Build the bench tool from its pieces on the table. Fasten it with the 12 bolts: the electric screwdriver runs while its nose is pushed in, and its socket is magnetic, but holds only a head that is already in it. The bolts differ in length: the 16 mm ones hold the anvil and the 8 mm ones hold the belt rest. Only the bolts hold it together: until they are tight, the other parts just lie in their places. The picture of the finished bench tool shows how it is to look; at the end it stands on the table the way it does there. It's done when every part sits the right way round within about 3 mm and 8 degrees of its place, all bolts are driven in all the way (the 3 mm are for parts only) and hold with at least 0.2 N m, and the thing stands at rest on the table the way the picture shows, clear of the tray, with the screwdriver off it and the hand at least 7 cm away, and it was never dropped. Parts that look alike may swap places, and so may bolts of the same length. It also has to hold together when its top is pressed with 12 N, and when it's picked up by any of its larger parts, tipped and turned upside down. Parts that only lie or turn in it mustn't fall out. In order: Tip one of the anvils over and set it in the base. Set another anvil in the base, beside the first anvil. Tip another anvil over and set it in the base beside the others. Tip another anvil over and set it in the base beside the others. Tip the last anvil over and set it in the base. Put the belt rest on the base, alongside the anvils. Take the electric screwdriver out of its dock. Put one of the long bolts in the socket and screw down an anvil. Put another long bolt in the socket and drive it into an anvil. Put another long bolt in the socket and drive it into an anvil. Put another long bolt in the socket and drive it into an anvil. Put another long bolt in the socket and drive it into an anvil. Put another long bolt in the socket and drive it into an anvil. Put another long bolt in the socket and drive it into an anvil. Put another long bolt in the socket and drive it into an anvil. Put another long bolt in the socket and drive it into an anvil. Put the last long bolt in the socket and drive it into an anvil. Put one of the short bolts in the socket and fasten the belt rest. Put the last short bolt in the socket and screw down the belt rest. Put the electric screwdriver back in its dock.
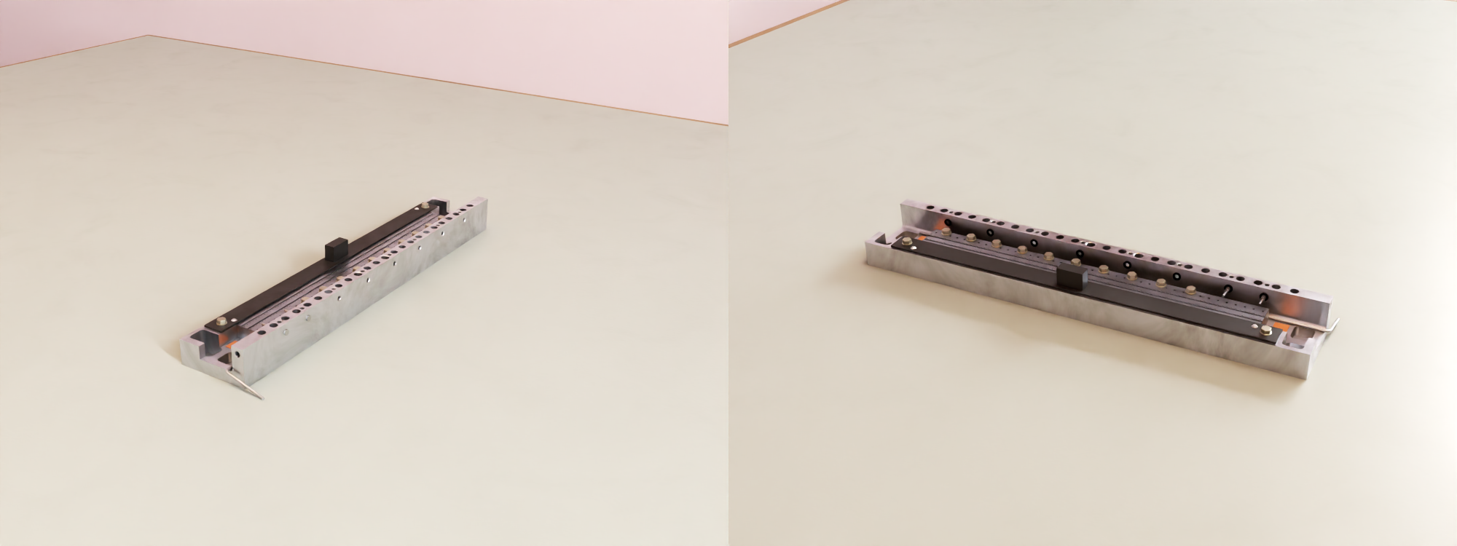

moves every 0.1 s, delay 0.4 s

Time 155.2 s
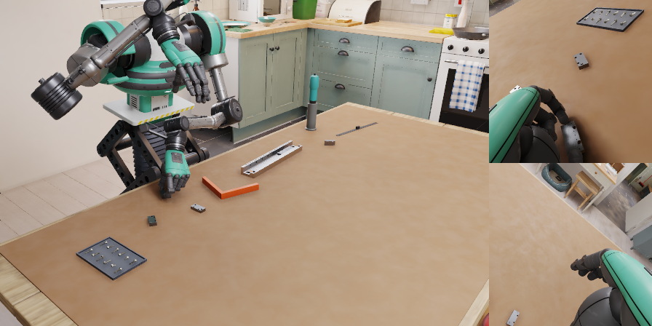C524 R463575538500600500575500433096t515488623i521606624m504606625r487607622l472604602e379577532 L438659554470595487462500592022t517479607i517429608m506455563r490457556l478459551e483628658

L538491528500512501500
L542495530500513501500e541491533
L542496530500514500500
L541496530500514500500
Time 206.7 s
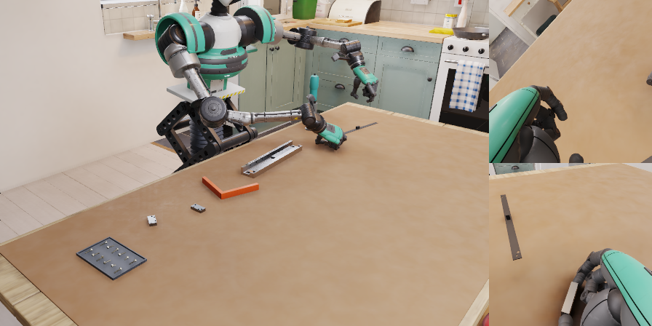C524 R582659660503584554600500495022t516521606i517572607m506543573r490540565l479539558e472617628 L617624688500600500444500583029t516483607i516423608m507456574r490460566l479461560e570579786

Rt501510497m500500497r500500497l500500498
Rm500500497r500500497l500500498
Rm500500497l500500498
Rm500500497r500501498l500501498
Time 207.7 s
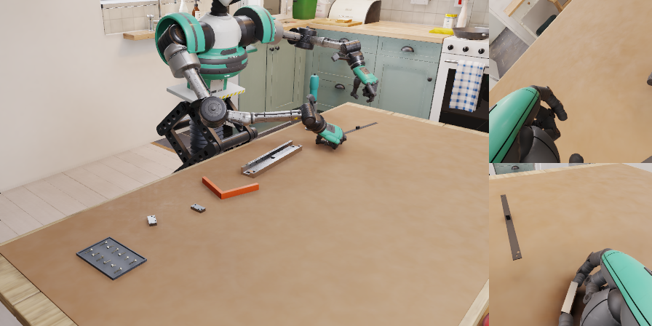C524 R582659660503584554600500495022t517521607i517571608m506544563r491540557l479541552e472617628 L617624688500600500444500583029t516483607i516423608m507456574r490460566l479461560e570579786

R500496500486493500500r500502499
R501496501484492499500
R501496501483491499500
R501497500483491499500
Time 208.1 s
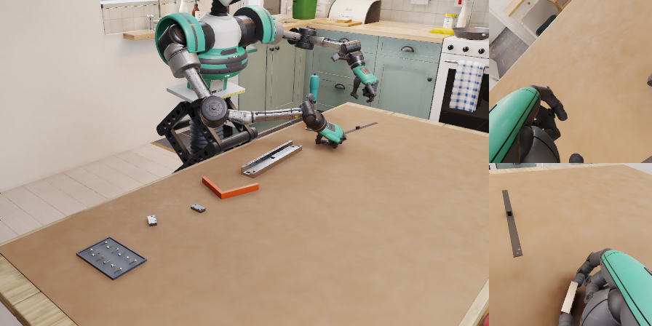C524 R582659659501589546600499499022t517521607i517571608m506545563r490542556l478542551e473616627 L617624688500600500444500583029t516483607i516423608m507456574r490460566l479461560e570579786

R500498500483492498500
R500499501483492497500i502490496
R500499501483492497500e505493495
R499500501483492496500
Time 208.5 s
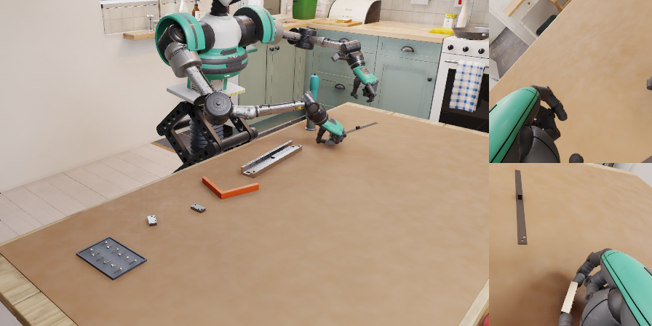C524 R582658659498598519599499514022t517521607i517571608m506545563r490543556l478542551e477612625 L617624688500600500444500583029t516483607i516423608m507456574r490460566l479461560e570579786

R499500500484491496500
R500500501484491495500
R500500501484492495500
R499500501484492494500
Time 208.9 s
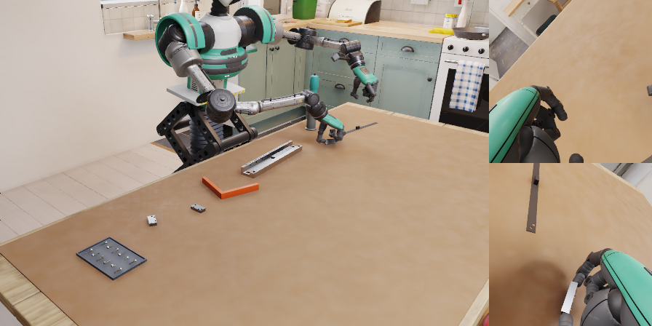C524 R582658658503600494597499526022t517521607i517571608m506545563r490543556l478542551e479610624 L617624688500600500444500583029t516483607i516423608m507456574r490460566l479461560e570579786

R499500500485492494500
R500501501485492493500
R500501501485492493500
R499501501485491492500
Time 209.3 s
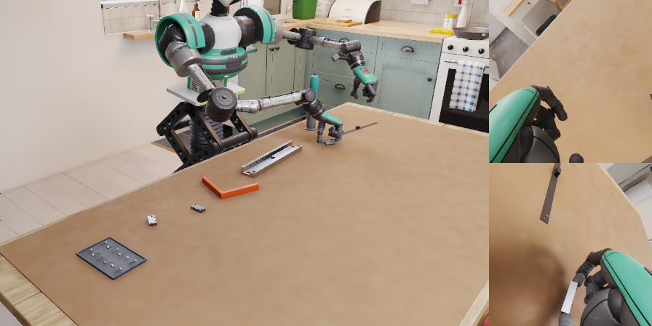C524 R583658657511596474593499537022t517521607i517571608m506545563r490543556l478542551e479609623 L617624688500600500444500583029t516483607i516423608m507456574r490460566l479461560e570579786

R499502500485491492500
R499502501486492492500
R499502501487493492500
R499501501489494493500
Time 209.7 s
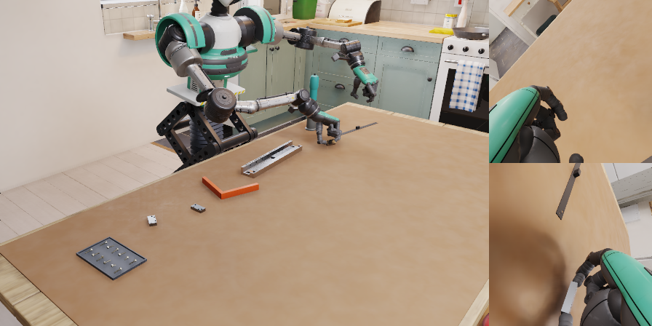C524 R583658657526586455587499548022t517521607i517571607m506545563r490543556l478542551e478610622 L617624688500600500444500583029t516483607i516423608m507456574r490460566l479461560e570579786

R500500501492495494500
R500500500495497497500
R500500500
hold
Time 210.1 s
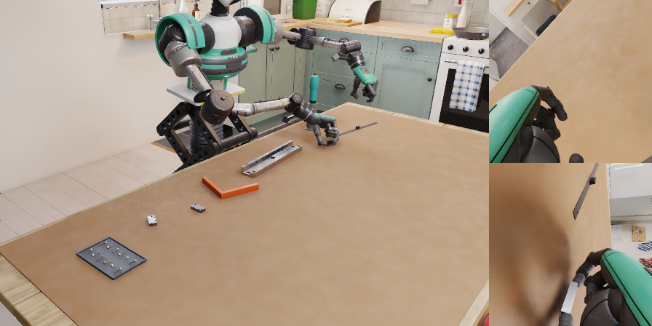C524 R584658657541572444582499558022t517521607i517571607m506545563r490543556l478542551e476611622 L617624688500600500444500583029t516483607i516423608m507456574r490460566l479461560e570579786

hold
hold
hold
hold
hold
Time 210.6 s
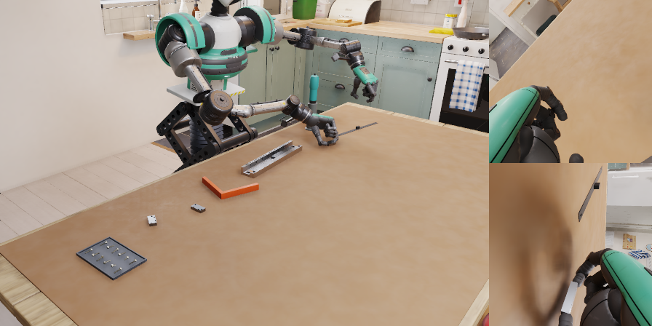C524 R584658657544568442580500560022t517521607i517571607m506545563r490543556l478542551e475611622 L617624688500600500444500583029t516483607i516423608m507456574r490460566l479461560e570579786

hold
R499501500
R499502500
R500503500
R500502500
R499503500e500498499
R499503500
R500500500
hold
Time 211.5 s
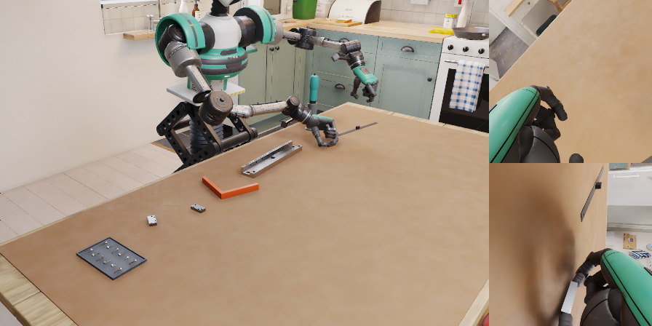C524 R584659657544568442580500560022t517521607i517571607m506545563r490543556l478542551e475612622 L617624688500600500444500583029t516483607i516423608m507456574r490460566l479461560e570579786

hold
hold
hold
hold
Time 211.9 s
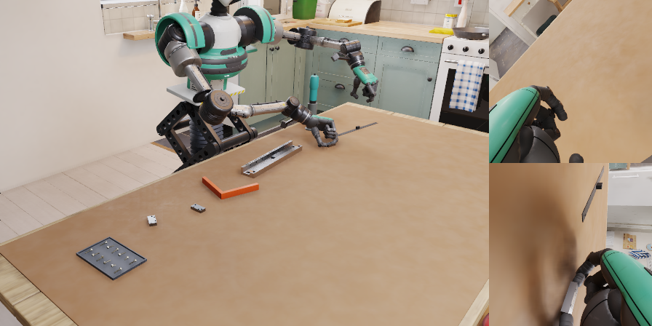C524 R584659657544568442580500560022t516521606i517571607m506545563r490543556l478542551e475611622 L617624688500600500444500583029t516483607i516423608m507456574r490460566l479461560e570579786

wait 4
R500500499t501507499i501493498
Rt500502500i500498500
Rt500499500i500501500
Rt500498500i500501500
Rt500497500i500502500
Rt499497500i500502500
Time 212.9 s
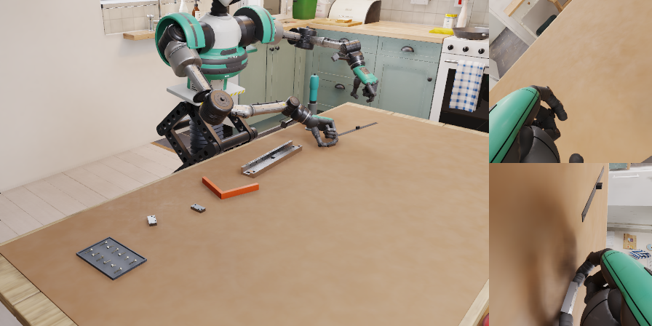C524 R584659657544568442580500560022t516521607i517572608m506545563r490543556l478542551e475611622 L617624688500600500444500583029t516483607i516423608m507456574r490460566l479461560e570579786

Rt498496501i500504500
Rt500497500
Rt500499500i499503500
Rt501500500
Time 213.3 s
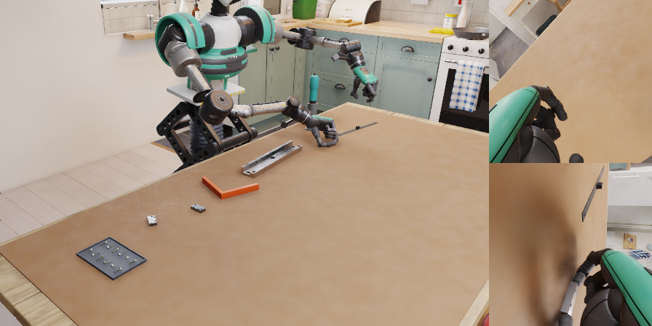C524 R584659657544568442580500560026t516519607i517574608m506545563r490543556l478542551e475611622 L617624688500600500444500583029t516483607i516423608m507456574r490460566l479461560e570579786

hold
Ri500499500
hold
hold
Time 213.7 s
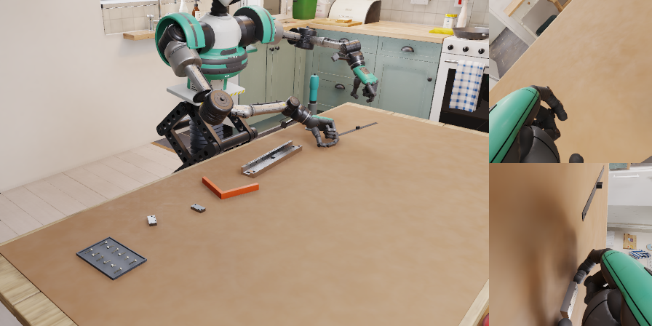C524 R584659657544568442580500560029t516517607i516577608m506545563r490543556l478542551e475611622 L617624688500600500444500583029t516483607i516423608m507456574r490460566l479461560e570579786

hold
hold
Rt501501499
hold
hold
hold
hold
Rt501499500
hold
hold
hold
Rt500499500
hold
hold
Rt500499500
hold
hold
Rt501499500
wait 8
R500496500
R500486499
R500476499502500501500i500501500m500499503r500499502l500499501
R500472499506500504500t499500500m500499507r500496504l501497503
R500474499510500508500m500498507r500499505l500499504
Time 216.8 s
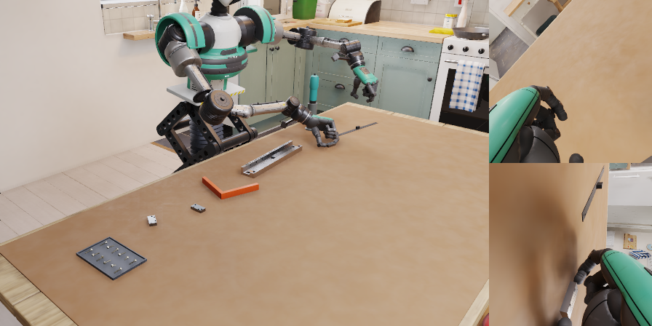C524 R584659657544568442580500560030t516516607i516577608m506545563r490543556l478542551e475611622 L617624688500600500444500583029t516483607i516423608m507456574r490460566l479461560e570579786

R500485500514500510500m500500506r500499503l500499503
R501495500515500511500m500500505r500501504l501499505
R501500500515500511500r500500504l501499504
R501502500515500511500l500500504
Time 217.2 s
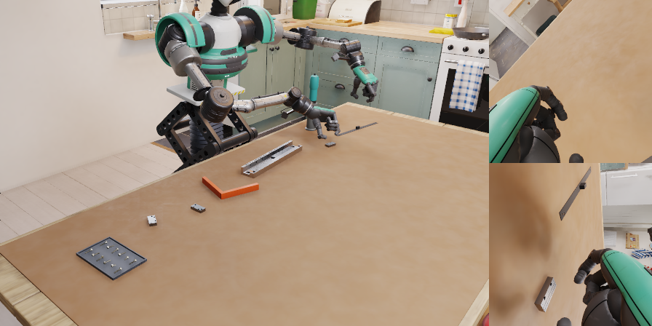C524 R584648656538577449580500560029t516516607i516577608m506543570r490541560l478540554e477606618 L617624688500600500444500583029t516483607i516423608m507456574r490460566l479461560e570579786

R501503499515500511500r500500502
R502503499515500512500l500500501
R502503499515500512500r500499501
R501503499516500511500r500499501
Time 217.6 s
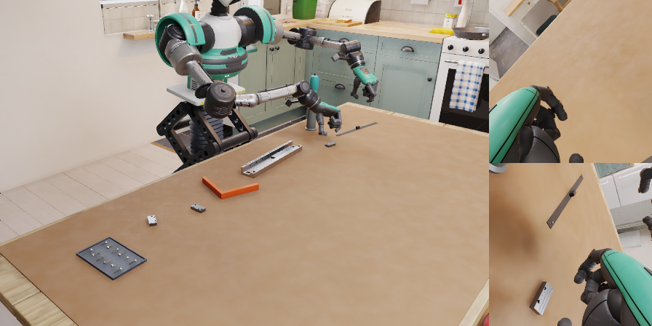C524 R583649657526590466580500560030t516516607i516578608m506543574r490541564l479539559e479603617 L617624688500600500444500583029t516483607i516423608m507456574r490460566l479461560e570579786

R501503499516500511500
R500504498515500511500
R500504499515500511500
R501504499515500511500
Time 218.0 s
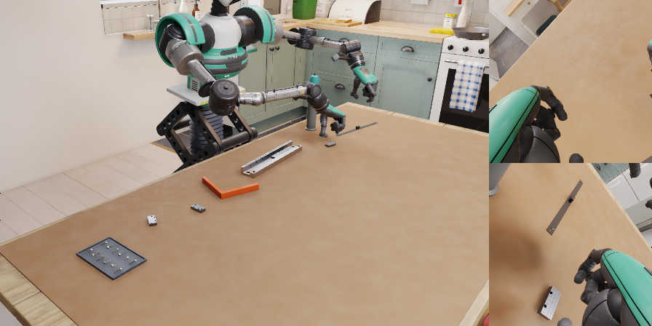C524 R584650658509599488580500560030t516516607i516578608m506543574r490540566l479539560e482601618 L617624688500600500444500583029t516483607i516423608m507456574r490460566l479461560e570579786

R501504499514500511500
R501504499512500510500
R500503499510500507500e512493509
R500501500506500504500
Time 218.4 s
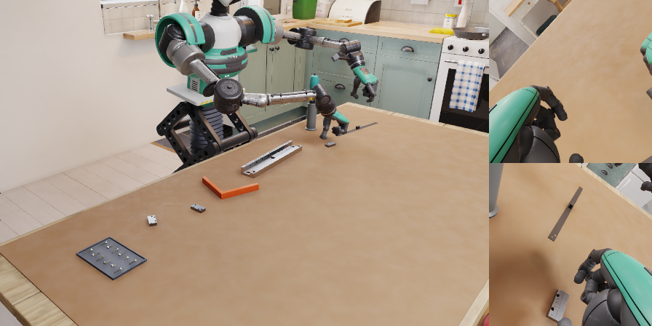C524 R583652658492599510580500560030t516516607i516578608m506543574r490540566l479539560e487601623 L617624688500600500444500583029t516483607i516423608m507456574r490460566l479461560e570579786

R500500500503500502500
hold
hold
hold
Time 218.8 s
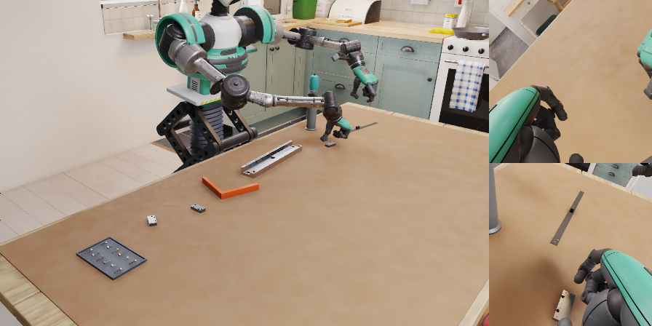C524 R583654658481595525580500560030t516516607i516578608m506543574r490540566l479539560e492598628 L617624688500600500444500583029t516483607i516423608m507456574r490460566l479461560e570579786

hold
hold
hold
hold
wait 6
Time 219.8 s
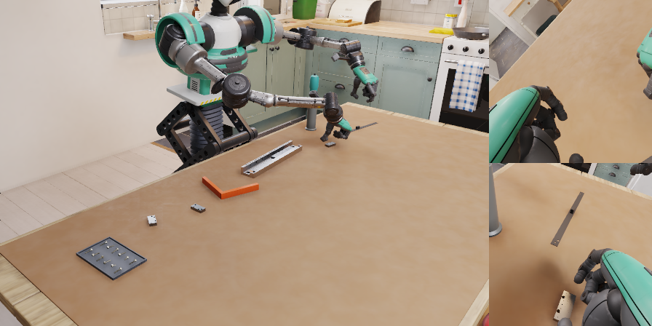C524 R583654658481595526580500560030t516516607i516578608m506543574r490540566l479539560e492598628 L617624688500600500444500583029t516483607i516423608m507456574r490460566l479461560e570579786

hold
R500501500
R500503500500501500500e500498498
R499504500
R499504500
R499505500500501500500e500499497
R499506500
R500505500499501500500
R500505501e501497500
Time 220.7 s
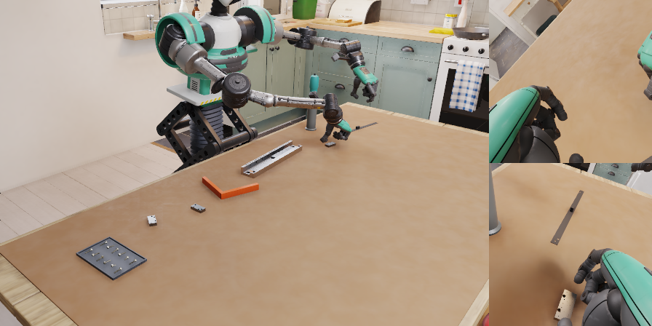C524 R583655658481595526580500560030t516516607i516578608m506543574r490540566l479539560e492598628 L617624688500600500444500583029t516483607i516423608m507456574r490460566l479461560e570579786

R500504501
R500503500
R500504500e501497499
R500504499
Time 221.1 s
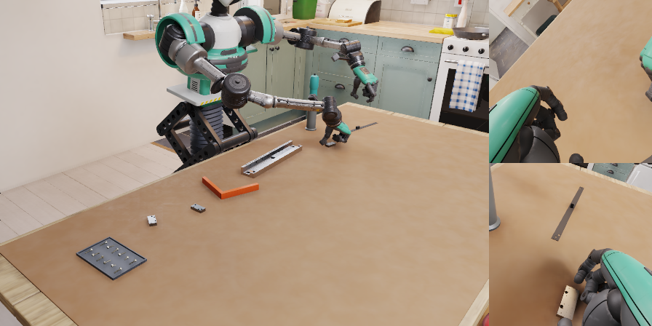C524 R583658658481595525581501559030t516516607i516578608m506543574r490540566l479539560e492597627 L617624688500600500444500583029t516483607i516423608m507456574r490460566l479461560e570579786

R500503499
R500503500e501497500
R499503500
R500500500t500501500
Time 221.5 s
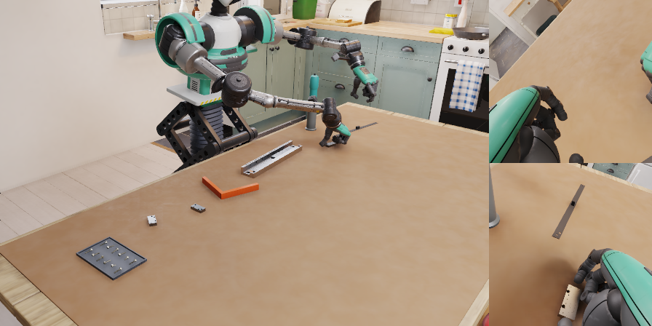C524 R583660658481595525581501559030t516516607i516578608m506543574r490540566l479539560e492596627 L617624688500600500444500583029t516483607i516423608m507456574r490460566l479461560e570579786

hold
hold
hold
R499499500
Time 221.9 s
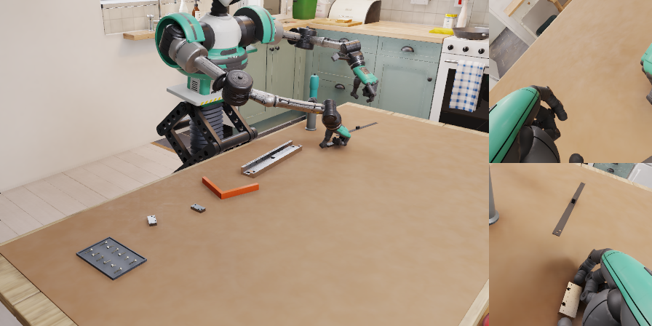C524 R583660658481595525581501559029t516516607i516578608m506543574r490540566l479539560e493595627 L617624688500600500444500583029t516483607i516423608m507456574r490460566l479461560e570579786

hold
hold
hold
hold
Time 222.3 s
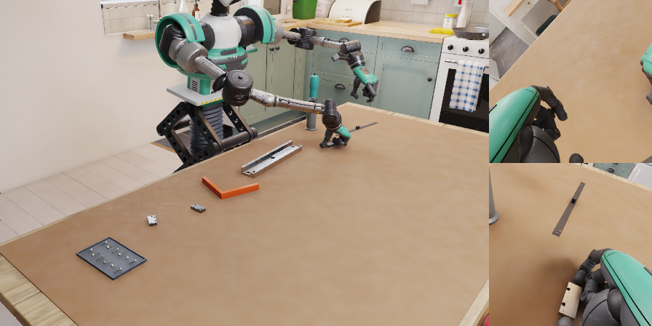C524 R583660658481595525581501559029t516517607i516578608m506543574r490540566l479539560e493596627 L617624688500600500444500583029t516483607i516423608m507456574r490460566l479461560e570579786

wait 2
R500498500
R499496500t500502500i500498500
R499496500t501506499i501495500
hold
Ri501495500
Ri500495500
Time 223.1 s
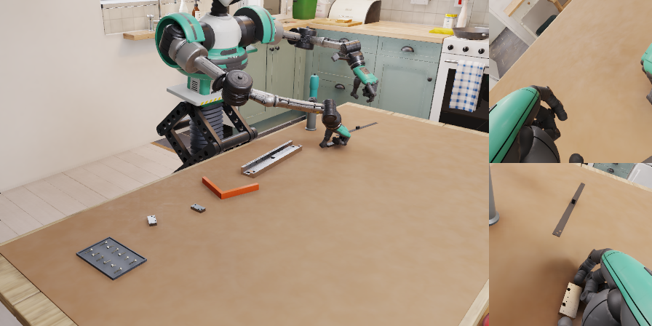C524 R583660658481595525581501559028t516517607i516577608m506543574r490540566l479539560e492595626 L617624688500600500444500583029t516483607i516423608m507456574r490460566l479461560e570579786

Rt500499500i500498499
Rt500503499i501495498m500500498r500500498l500500498
Rt500508498i501492497m500500497r500500497l501500497
Rm500500497r500500497
Rt500510497i501490497m500500497r500500497l501501497
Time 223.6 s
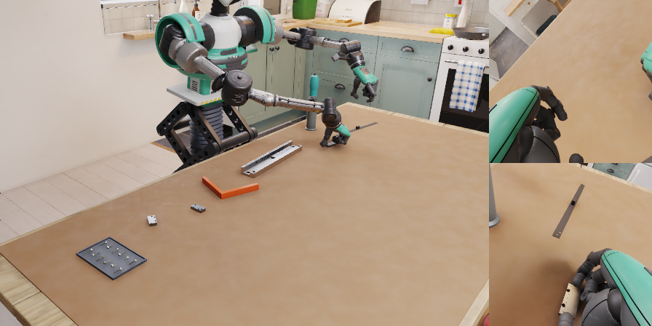C524 R583659658481595525581501559022t517521606i517571607m506543574r490540566l479539560e492595626 L617624688500600500444500583029t516483607i516423608m507456574r490460566l479461560e570579786

Rm500500497r500500497
Rm500500497r500500497l500500498
Rm500500497r500500497l500500498
Rm500500497l500500498
